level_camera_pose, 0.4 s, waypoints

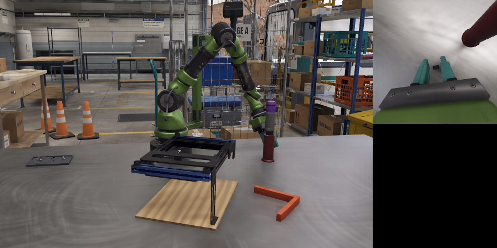R 343 404 1375, 33 88 -35, -73 0 -68, 30. Camera 431, 0 22 97, 100 0 0
R586601594533588465427500432030

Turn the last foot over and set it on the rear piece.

R587601592505600495427500431030
